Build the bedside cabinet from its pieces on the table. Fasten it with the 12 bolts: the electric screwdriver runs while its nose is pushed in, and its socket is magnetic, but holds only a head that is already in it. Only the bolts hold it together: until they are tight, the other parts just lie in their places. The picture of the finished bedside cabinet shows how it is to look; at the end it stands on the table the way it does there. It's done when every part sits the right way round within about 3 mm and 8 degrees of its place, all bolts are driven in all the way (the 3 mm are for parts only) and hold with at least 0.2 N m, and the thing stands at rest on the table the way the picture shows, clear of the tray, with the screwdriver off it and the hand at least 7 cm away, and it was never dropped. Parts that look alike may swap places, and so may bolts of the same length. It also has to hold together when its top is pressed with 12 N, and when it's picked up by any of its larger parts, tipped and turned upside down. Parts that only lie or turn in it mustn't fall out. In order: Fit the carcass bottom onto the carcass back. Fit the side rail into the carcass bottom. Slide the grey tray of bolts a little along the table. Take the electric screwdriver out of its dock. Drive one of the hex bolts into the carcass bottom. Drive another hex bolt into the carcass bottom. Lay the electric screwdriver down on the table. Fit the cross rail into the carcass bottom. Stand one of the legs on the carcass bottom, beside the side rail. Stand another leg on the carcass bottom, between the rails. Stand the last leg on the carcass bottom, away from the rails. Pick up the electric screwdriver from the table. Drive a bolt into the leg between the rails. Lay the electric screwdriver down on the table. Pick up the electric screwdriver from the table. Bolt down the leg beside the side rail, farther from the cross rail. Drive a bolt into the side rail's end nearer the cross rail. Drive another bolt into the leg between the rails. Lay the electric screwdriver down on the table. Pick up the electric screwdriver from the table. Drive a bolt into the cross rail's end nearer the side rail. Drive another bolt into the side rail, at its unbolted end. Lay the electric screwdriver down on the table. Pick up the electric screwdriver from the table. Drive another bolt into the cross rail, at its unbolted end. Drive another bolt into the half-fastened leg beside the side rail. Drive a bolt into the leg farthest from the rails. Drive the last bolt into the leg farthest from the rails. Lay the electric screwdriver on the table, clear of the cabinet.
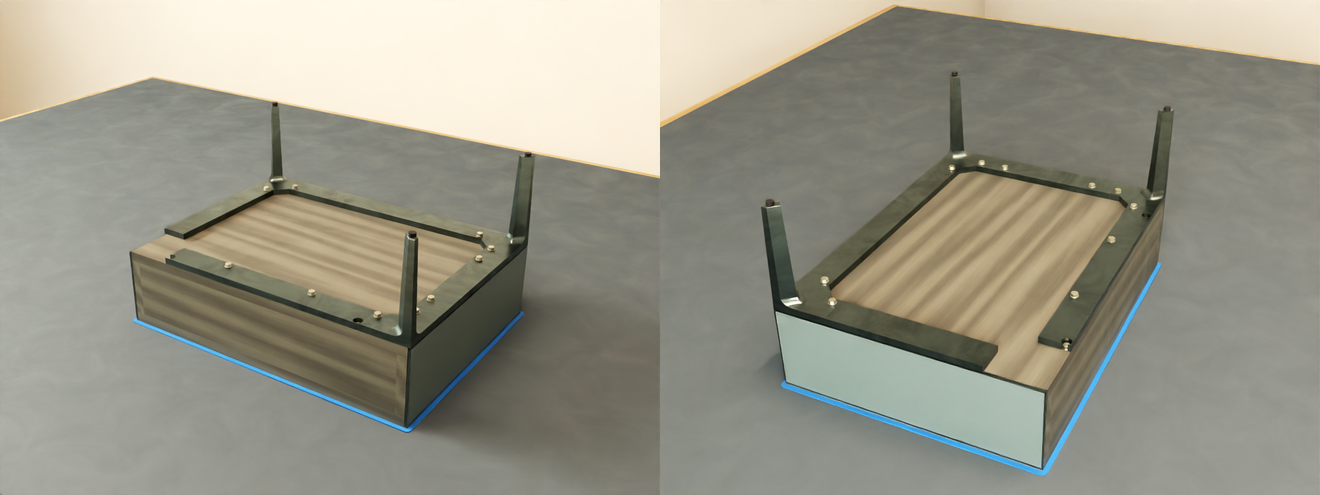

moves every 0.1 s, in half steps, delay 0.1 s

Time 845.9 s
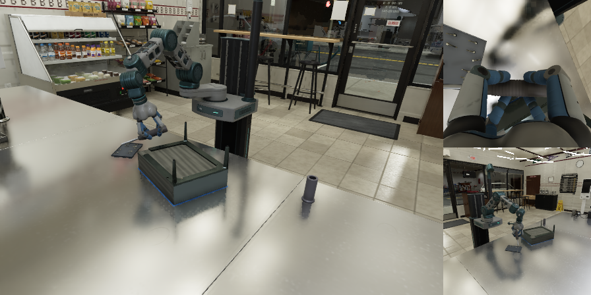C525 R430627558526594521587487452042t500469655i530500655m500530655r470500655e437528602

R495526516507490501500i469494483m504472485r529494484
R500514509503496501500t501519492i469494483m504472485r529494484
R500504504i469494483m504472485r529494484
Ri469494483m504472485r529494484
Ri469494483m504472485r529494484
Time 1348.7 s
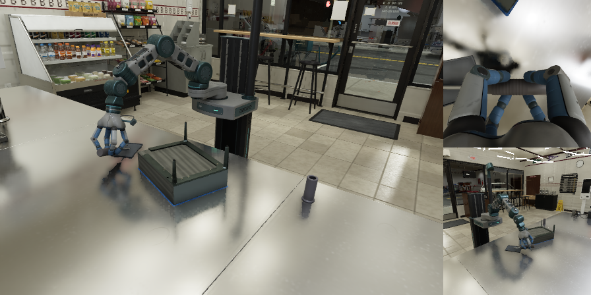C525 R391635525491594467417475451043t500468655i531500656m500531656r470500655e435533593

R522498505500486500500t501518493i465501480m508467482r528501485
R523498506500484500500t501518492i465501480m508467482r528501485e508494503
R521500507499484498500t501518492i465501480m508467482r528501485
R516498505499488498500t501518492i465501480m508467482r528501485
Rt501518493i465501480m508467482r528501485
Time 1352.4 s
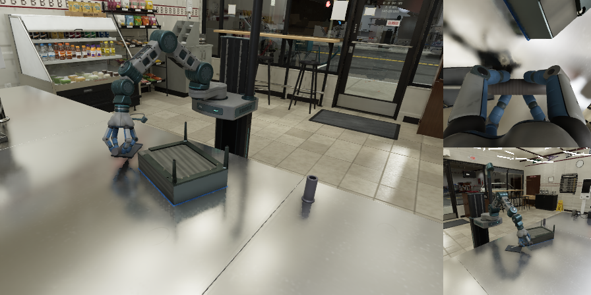C525 R401635530498594467428476435043t500468656i531500656m500531656r470500655e438529595

R496496515497504499500t501518493i465501480m508467482r528502485
R493496517498506501500t501518493i465501480m508467482r528502485
R495498516500506500500t501518493i465501480m508467482r528502485
R495500513t501518492i465501480m508467482r528502485
R495502513500504500500t501518492i465502480m508467482r528502485
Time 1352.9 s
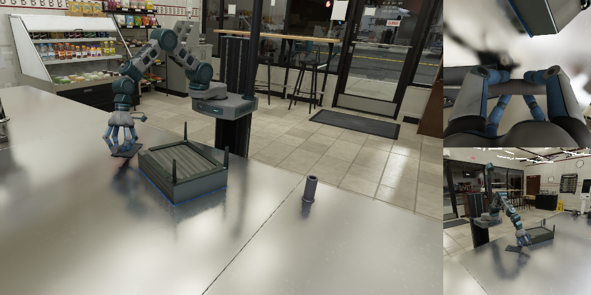C525 R399635533497594467426476438043t500468656i531500656m500531656r470500655e437528596

Rt501518493i465502480m508467482r528502485
Rt501518493i465502480m508467482r528502485
Rt501518493i465502480m508467482r528502485
R500498500t501518493i465502480m508467482r528502485
Rt501518493i465502480m508467482r528502485
Rt501518493i465502480m508467482r528502485
Rt501518493i465502480m508467482r528502485
Rt501518493i465502480m508467482r528502485
Rt501518493i465502480m508467482r528502485
Rt501518493i465502480m508467482r528502485
Rt501518493i465502480m508467482r528502485
Rt501518493i465502480m508467482r528502485
Rt501518493i465502480m508467482r528502485
R502498504t501518493i465502480m508467482r528502485
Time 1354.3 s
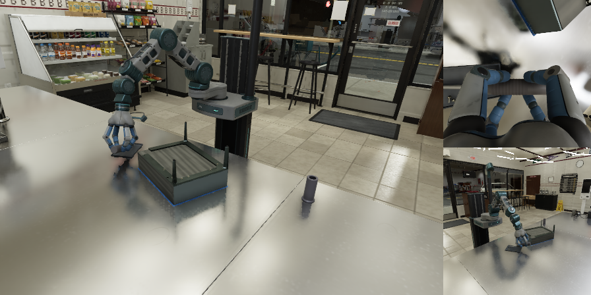C525 R399635534497594467425476439043t500468656i531500656m500531656r470500655e437527597

R506500508t501518493i465502480m508467482r528502485
R505496511t501518493i465502480m508467482r528502485
R505492511496500500500t501518493i465502480m508467482r528502485
R502492508494500501500t501518493i465502480m508467482r528502485
Rt501518493i465502480m508467482r528502485
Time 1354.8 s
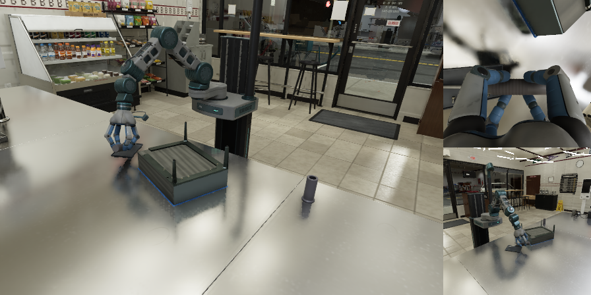C525 R400635536497594466425475439043t500468656i531500656m500531656r470500655e438526598

Rt501518493i465502480m508467482r528502485
Rt501518493i465502480m508467482r528502485
Rt501518493i465502480m508467482r528502485
Rt501518493i465502480m508467482r528502485
Rt501518493i465502480m508467482r528502485
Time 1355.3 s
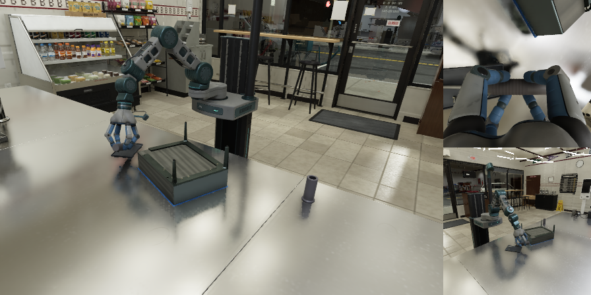C525 R400634537496594465425474439043t500468656i531500656m500531656r470500655e438525599

Rt501518493i465502480m508467482r528502485
Rt501518493i465502480m508467482r528502485
Rt501518493i465502480m508467482r528502485
Rt501518493i465502480m508467482r528502485
Rt501518493i465502480m508467482r528502485
Rt501518493i465502480m508467482r528502485
Rt501518493i465502480m508467482r528502485
Rt501518493i465502480m508467482r528502485
Rt501518493i465502480m508467482r528502485
R504498503t501518493i465502480m508467482r528502485
Rt501518493i465502480m508467482r528502485
Rt501518493i465502480m508467482r528502485
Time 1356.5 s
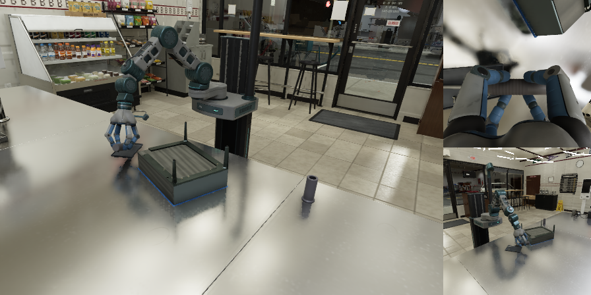C525 R400635537496594465425474439043t500468656i531500656m500531656r470500655e438525599

Rt501518493i465502480m508467482r528502485
Rt501518493i465502480m508467482r528502485
Rt501518493i465502480m508467482r528502485
Rt501518493i465502480m509467482r528502485
Rt501518493i465502480m509467482r528502485
Rt501518493i465502480m509467482r528502485
Rt501518493i465502480m509467482r528502485
Rt501518493i465502480m509467482r528502485
Rt501518493i465502480m509467482r528502485
Rt501518492i465502480m509467481r528502485
Rt501518492i465502480m509467481r528502485
Rt501518493i465502480m509467482r528502485
Rt501518493i465502480m509467482r528502485
R501498502t501518493i465502480m509467482r528502485
R504498503t501518493i465502480m509467482r528502485
Rt501518493i465502480m509467482r528502485
R502500504t501518493i465502480m509467482r528502485
Rt501518493i465502480m509467482r528502485
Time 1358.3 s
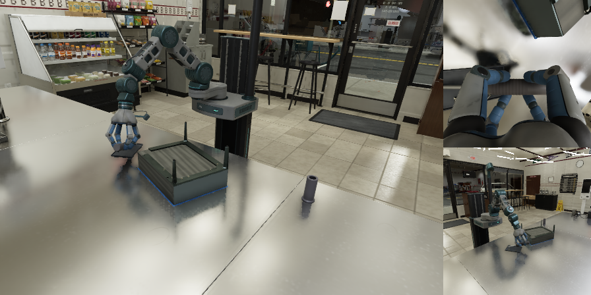C525 R401634537496593465425474439043t500468656i531500656m500531656r470500655e438524599

Rt501518493i465502480m509467482r528502485
Rt501518493i465502480m509467482r528502485
Rt501518493i465502480m509467482r528502485
Rt501518493i465502480m509467482r528502485
Rt501518493i465502480m509467482r528502485
Rt501518493i465502480m509467482r528502485
Rt501518493i465502480m509467482r528502485
Rt501518493i465502480m509467482r528502485
Rt501518492i465502480m509467481r528502485
Rt501518492i465502480m509467481r528502485
Rt501518493i465502480m509467482r528502485
Rt501518493i465502480m509467482r528502485
Rt501518493i465502480m509467482r528502485
Rt501518493i465502480m509467482r528502485
R501498502t501518493i465502480m509467482r528502485
R501498502499500498500t501518493i465502480m509467482r528502485
R500498500498496492500t501518493i465502480m509467482r528502485
R498498501499494485500t501518493i465502480m509467482r528502485
R496498500498494483500t501518492i465502480m509467481r528502485
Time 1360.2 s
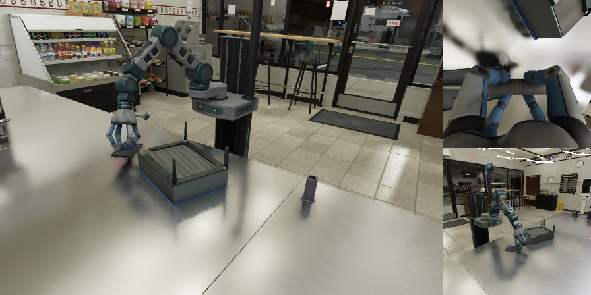C525 R401634537501593464425477438043t500468656i531500656m500531656r470500655e436526600

R496498502498496483500t501518492i465502480m509467481r528502485
R498500501498494483500t501518492i465502480m509467481r528502485
R498500501497494486500t501518493i465502480m509467482r528502485
Rt501518493i465502480m509467482r528502485
R499498503t501518493i465502480m509467482r528502485
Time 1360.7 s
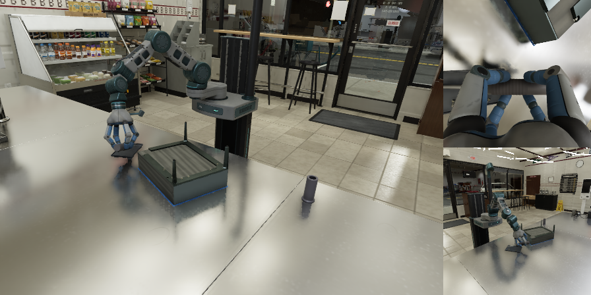C525 R401635537515592464426486435043t500468656i531500656m500531656r470500655e429531601

Rt501518492i465502480m509466481r528502485
Rt501518493i465502480m509467481r528502485
Rt501518493i465502480m509467481r528502485
Rt501518493i465502480m509467482r528502485
Rt501518493i465502480m509467482r528502485
Rt501518492i465502480m509466481r528502485
Rt501518492i465502480m509466481r528502485
Rt501518493i465502480m509467481r528502485
Rt501518493i465502480m509467481r528502485
Rt501518493i465502480m509466481r528502485
Rt501518493i465502480m509466481r528502485
R497496499500498500500t501518493i465502480m509466481r528502485
R496492497t501518493i465502480m509467481r528502485
R496488493500498500500t501518492i465502480m509467481r528502485
